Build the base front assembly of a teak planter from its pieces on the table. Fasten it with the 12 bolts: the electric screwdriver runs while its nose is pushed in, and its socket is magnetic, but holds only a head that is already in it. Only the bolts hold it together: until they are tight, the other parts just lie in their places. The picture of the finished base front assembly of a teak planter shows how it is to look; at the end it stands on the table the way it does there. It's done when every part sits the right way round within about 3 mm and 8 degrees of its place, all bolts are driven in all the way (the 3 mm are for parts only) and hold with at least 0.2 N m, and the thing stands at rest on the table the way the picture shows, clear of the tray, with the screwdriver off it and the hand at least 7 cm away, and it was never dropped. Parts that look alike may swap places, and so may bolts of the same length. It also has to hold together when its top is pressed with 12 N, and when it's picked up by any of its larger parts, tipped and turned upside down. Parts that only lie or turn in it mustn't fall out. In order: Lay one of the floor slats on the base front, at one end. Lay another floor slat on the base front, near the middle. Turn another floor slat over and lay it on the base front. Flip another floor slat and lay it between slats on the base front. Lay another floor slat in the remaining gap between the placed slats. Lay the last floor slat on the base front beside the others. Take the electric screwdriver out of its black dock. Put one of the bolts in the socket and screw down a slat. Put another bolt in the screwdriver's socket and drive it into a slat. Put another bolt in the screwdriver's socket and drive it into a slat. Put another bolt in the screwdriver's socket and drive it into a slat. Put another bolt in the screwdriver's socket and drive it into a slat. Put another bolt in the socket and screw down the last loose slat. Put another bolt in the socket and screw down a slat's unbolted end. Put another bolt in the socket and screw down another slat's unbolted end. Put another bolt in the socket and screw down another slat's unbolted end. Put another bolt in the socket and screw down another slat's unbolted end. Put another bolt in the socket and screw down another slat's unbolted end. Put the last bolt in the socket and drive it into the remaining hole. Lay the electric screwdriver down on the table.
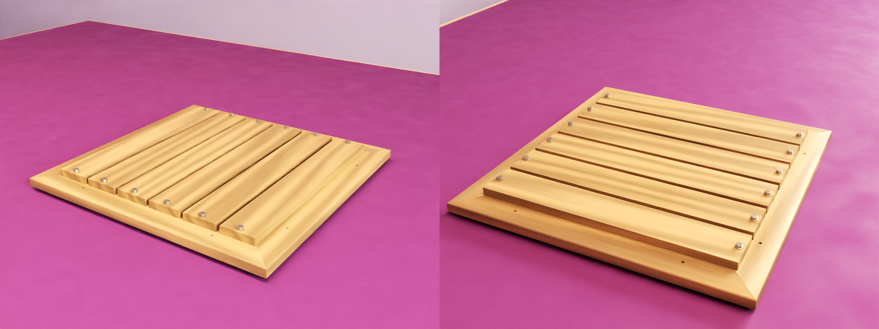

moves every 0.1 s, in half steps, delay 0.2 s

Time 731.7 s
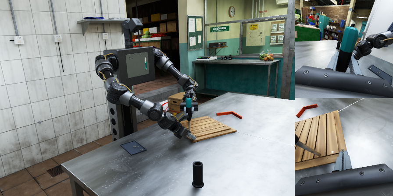C514 R558637542573564525533500406002e454562542 L553602557481500402402500519032e580591686

R500482500 L499472504
R498468507501500497500 L497466511
R496460522504500492500 L492458528
R491464547506500486500 L486450548500500500500
R485468574507500477500 L482446564
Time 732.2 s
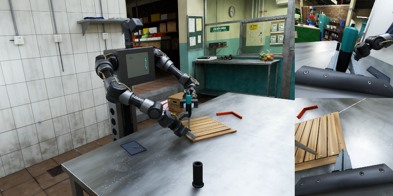C514 R558633543573563525533500406002e451560540 L553595558481501402402500519032e584588689

R480476592510500470500 L480442571
R479478603512498465500 L481440573
R479476603514498464500 L481444569
R477474603514500464500 L483452562
R475474602512500465500e458560526 L487464552
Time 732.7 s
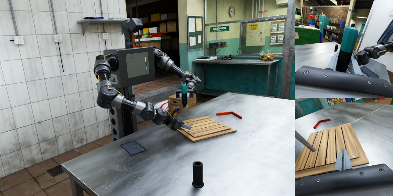C514 R554626563585543530533500406002e436570541 L549581575481501402402500519032e590585702

R478476597510500465500 L490482536
R480480586510500470500 L494502521
R487486565509500476500 L497516509
R490490541505500484500 L499522503
R495496518
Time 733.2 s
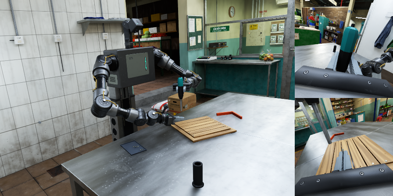C514 R549620587593515532533500405002e428584548 L546576585481501402402500519032e592585708

R500498506
R501500502
hold
hold
hold
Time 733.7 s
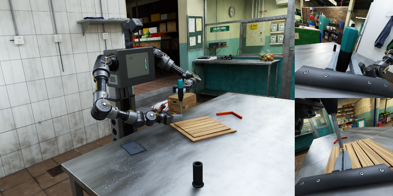C514 R548619590594510532533500405002e427586550 L546578585481501402402500519032e591586708

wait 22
L501502502
L503504501
L500504500
L500504500
L498504501
hold
hold
